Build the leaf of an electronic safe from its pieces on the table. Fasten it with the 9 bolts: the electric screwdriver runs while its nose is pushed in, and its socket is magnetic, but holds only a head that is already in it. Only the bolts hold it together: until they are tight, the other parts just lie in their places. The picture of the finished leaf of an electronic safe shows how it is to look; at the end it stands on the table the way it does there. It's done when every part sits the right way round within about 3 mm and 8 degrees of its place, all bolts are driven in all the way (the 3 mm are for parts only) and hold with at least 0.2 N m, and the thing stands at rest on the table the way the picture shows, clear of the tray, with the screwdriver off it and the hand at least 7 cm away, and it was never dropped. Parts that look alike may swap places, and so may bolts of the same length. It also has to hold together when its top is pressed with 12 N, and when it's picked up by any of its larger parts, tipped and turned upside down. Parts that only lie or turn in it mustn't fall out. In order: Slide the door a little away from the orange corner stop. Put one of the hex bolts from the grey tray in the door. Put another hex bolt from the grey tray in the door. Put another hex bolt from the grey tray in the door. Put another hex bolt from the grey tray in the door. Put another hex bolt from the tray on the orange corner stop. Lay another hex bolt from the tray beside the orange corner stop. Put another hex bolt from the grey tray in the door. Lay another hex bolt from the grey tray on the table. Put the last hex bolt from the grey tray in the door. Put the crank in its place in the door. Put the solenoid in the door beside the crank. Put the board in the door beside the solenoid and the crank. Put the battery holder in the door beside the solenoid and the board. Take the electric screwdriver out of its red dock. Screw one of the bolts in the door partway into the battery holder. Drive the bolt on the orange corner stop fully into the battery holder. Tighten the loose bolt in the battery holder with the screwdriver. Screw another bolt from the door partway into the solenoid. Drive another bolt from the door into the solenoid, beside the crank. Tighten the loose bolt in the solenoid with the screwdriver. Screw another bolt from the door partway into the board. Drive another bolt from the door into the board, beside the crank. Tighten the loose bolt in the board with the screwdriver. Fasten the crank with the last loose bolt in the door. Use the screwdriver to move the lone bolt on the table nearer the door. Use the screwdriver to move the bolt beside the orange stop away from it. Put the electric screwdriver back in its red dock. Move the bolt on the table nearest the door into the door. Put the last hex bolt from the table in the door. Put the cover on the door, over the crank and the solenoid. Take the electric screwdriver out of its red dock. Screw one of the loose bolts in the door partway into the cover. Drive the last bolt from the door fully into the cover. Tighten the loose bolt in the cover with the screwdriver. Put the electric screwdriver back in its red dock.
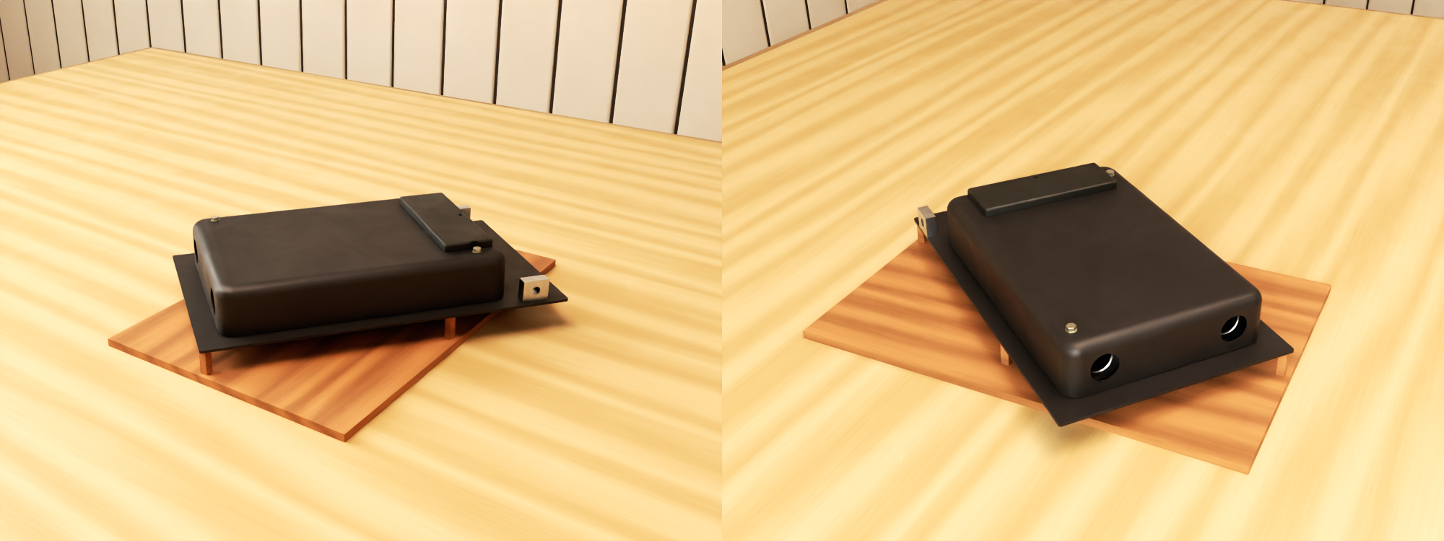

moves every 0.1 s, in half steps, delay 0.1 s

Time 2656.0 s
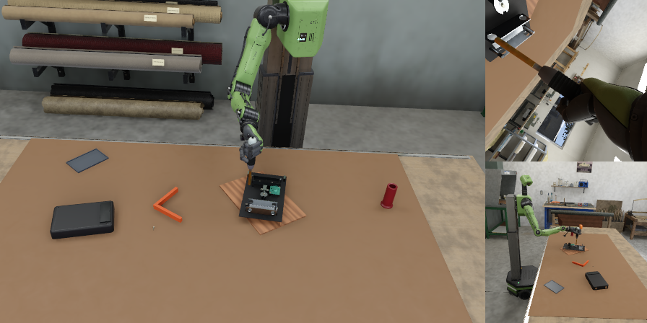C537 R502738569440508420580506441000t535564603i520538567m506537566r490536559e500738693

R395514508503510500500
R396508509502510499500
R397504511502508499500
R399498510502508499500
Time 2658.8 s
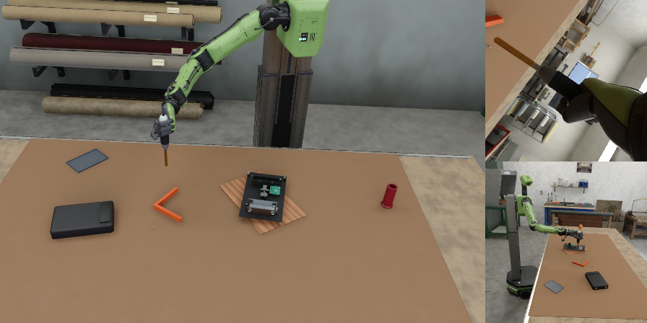C537 R434720570429503430570503429000t535564603i520538567m505537566r491536560e464707693

R553500482496496501500 B500500547
R552500484496496500500 B500500553
R549500485497496499500m500510494 B500500558
R546498489497496499500 B500500564
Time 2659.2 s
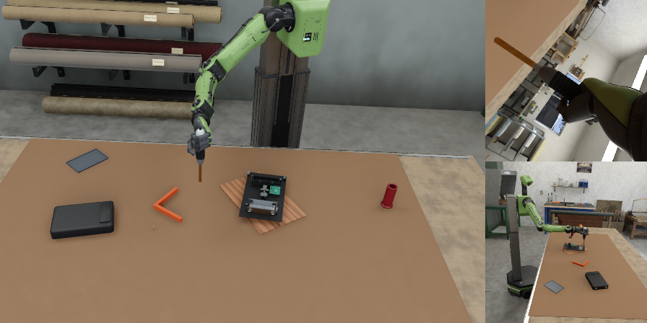C537 R473720550442501418582502442000t535564603i520538567m505537566r491536560e480712676

R545500492497496499500 B500500570
R544500492 B500500575
R540500494499498498500r499508494 B500500578
R535500498499498498500 B500500582
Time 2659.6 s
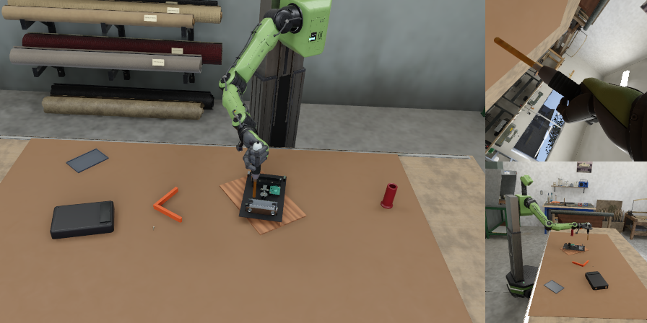C537 R527721534462499407593500462000t535564603i520538567m505537566r491536559e504716658

R530500503m500510494 B500500585
R527500503500498500500 B500500587
R523498506 B500500588
R514500505 B500500588
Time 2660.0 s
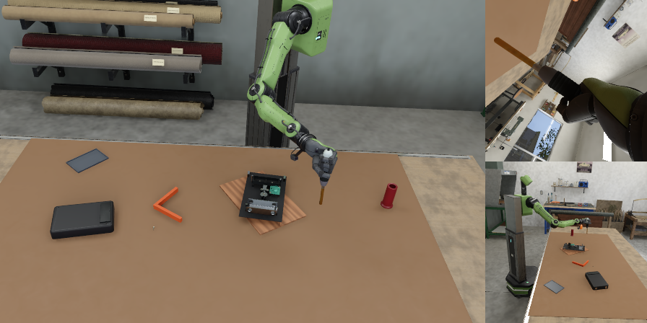C537 R580721531483498401599500483000t535564603i520538567m505537566r490536559e526718648

R508498506 B500500589
R504498506 B500500588
R501498504 B500500587
R494498501 B500500585
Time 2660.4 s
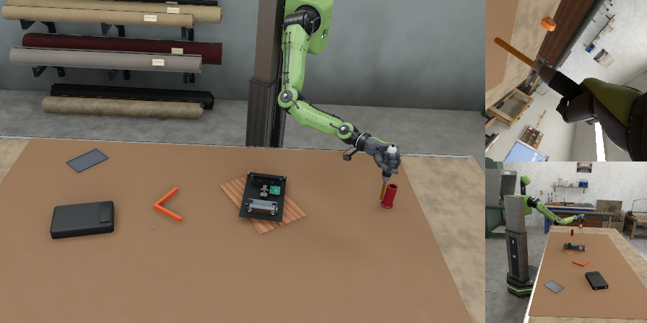C537 R638721542509498400600500509000t535564603i520538567m505537566r490536559e555718641

R488498499 B500500582
R482496496 B500500578
R477496493502500501500 B500500574
R473496487 B500500569
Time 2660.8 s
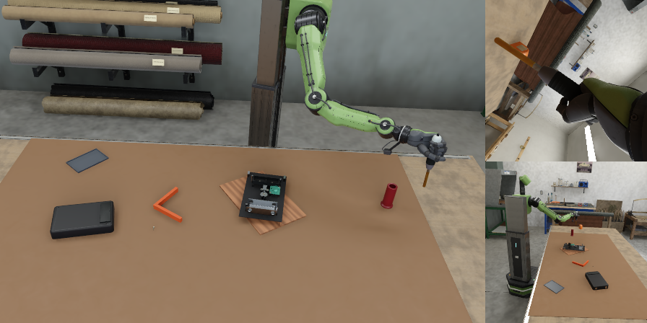C537 R687721565534498406594500534000t535564603i520538567m505537566r490536559e586717641

R471496482504500502500 B500500564
R470496480m501511494 B500500559
R468496476502502504500 B500500552
R467496471502502504500 B500500546
